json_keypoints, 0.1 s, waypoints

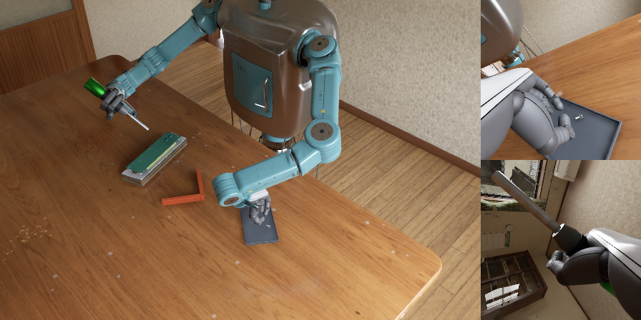R 676 -43 313, 89 41 -17, -13 61 78, 0, tips 35 64 103, 20 38 67, 6 38 66. L 422 352 30, -10 22 -97, 92 39 0, 2, tips 18 -34 107, 18 -60 108, 6 -44 74. Base. Camera 1092 1010 1044, -51 -57 -64, -74 67 -1
{"right": {"points": [569.0, -92.7, 333.2, 677.7, -49.0, 304.9, 675.0, -36.8, 320.5], "thumb": [35.0, 64.0, 102.7], "index": [20.1, 38.0, 67.1], "middle": [5.6, 37.8, 66.2]}, "left": {"points": [433.3, 325.1, 146.2, 432.1, 355.9, 29.7, 411.5, 347.3, 29.8], "thumb": [17.9, -34.4, 106.8], "index": [18.1, -59.7, 108.2], "middle": [6.5, -43.8, 73.7]}, "base": [0.0, 0.0, 0.000]}

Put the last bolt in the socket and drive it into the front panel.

{"right": {"points": [569.7, -93.5, 333.6, 678.2, -49.9, 304.8, 675.5, -37.6, 320.3], "thumb": [34.5, 65.2, 101.9], "index": [21.4, 47.9, 58.0], "middle": [5.4, 45.6, 59.0]}, "left": {"points": [429.5, 328.5, 136.3, 428.4, 359.3, 19.8, 407.7, 350.6, 19.8], "thumb": [18.0, -34.8, 106.5], "index": [17.9, -59.6, 108.2], "middle": [6.4, -43.7, 73.8]}, "base": [0.4, -0.1, 0.000]}
